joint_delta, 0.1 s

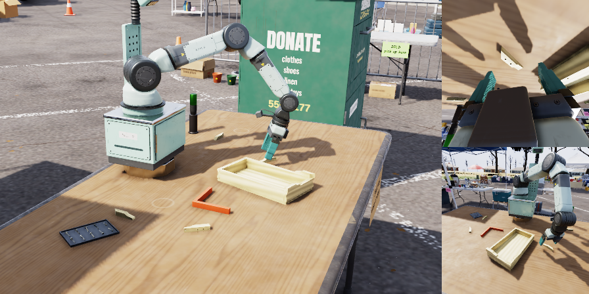R joints -45 66 -16 81 22 56 -6, 391 263 46, -31 -14 -94, 44 -90 -1, 94. Camera 987 -1631 770, -37 87 -34, 92 39 2

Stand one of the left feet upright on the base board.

R485457519592470351402500
